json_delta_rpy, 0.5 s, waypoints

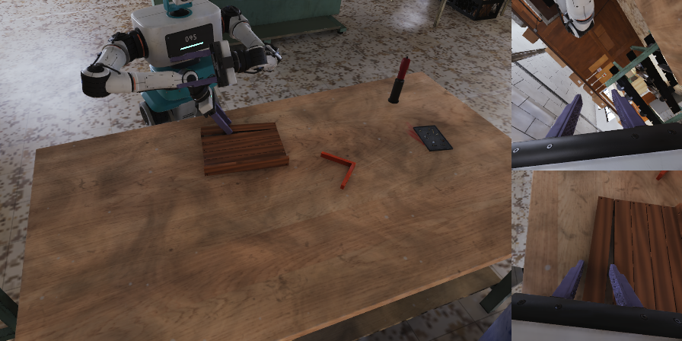R 410 -3 798, 26 44 -86, 88 -47 3, 54. L 523 -219 1158, -9 -99 7, 53 -11 -84, 62. Base. Camera 1423 -565 1693, -59 40 -70, 56 83 0

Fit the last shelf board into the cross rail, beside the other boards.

{"right": {"position": {"x": 7.2, "y": 17.6, "z": 15.9}, "rotation": {"roll": -1.0, "pitch": -1.6, "yaw": 0.8}, "grip": 0.35}, "left": {"position": {"x": 0.1, "y": 0.0, "z": -0.1}}}
